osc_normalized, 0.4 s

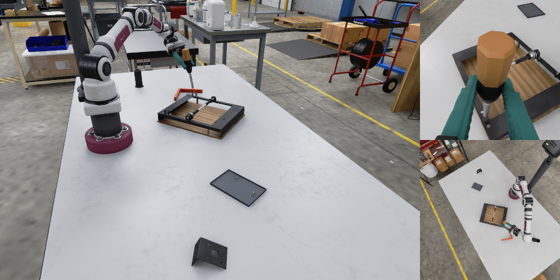R 383 244 200, 29 -82 -50, -96 -24 -16, 30. Camera 53 -998 575, 29 81 -52, 94 -33 1

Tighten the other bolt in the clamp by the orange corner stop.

[0.211, -0.118, -0.043, 0.102, 0.283, 0.082, 0.96]
